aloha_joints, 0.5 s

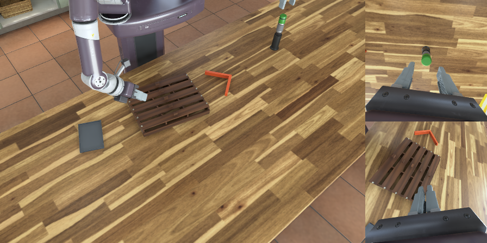R joints 33 60 -12 117 -134 -51 163, 380 -247 202, 0 67 -74, 84 40 36, 9. L joints 66 36 19 81 -3 45 -64, 240 606 259, -4 1 -100, 0 100 1, 56. Torso joints 797. Base. Camera 1128 -540 1022, -53 34 -77, 53 85 1
[1.146, 0.620, 0.334, 1.421, -0.053, 0.779, -1.111, 0.60, 0.577, 1.045, -0.206, 2.042, -2.343, -0.898, 2.847, 0.09, 0.797, 0.000, 0.000, 0.000]

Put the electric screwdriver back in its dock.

[1.145, 0.620, 0.332, 1.419, -0.053, 0.786, -1.111, 0.60, 0.577, 1.044, -0.206, 2.043, -2.343, -0.897, 2.846, 0.10, 0.797, 0.000, 0.000, 0.000]
